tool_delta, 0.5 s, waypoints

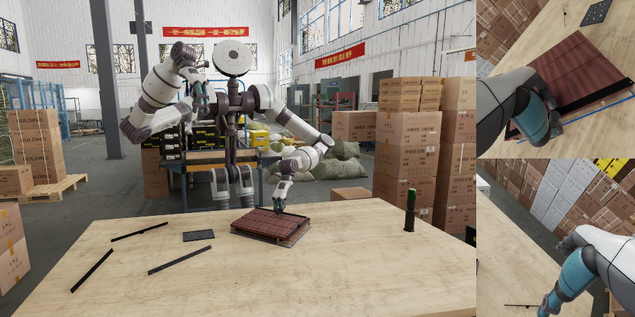R -152 25 1176, 0 100 0, 39 0 -92, 119, tips 21 -13 152, 30 130 154, 6 130 155. L 205 582 1475, 7 100 4, 45 -7 89, 0, tips 25 -44 133, 28 -67 135, 9 -56 78. Base. Camera 630, -1 19 98, 100 3 0

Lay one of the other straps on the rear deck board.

R499500500500500500500 L497497500500500500500t502491497i501508495m500501501 B500500500
